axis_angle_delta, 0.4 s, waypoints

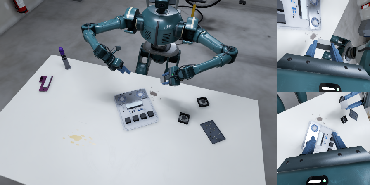R 464 -117 270, -20 60 -77, 38 77 51, 56. L 415 125 225, -27 -61 -74, -81 -28 52, 42. Base. Camera 1256 210 1136, -59 -18 -78, -29 96 0

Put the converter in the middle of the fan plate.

right position: -0.3 6.3 -1.6; rotation: 0.82 0.08 0.57 13.0
left position: 2.4 -8.9 -0.5; rotation: -0.64 -0.45 -0.62 15.0; gripper: 2.8
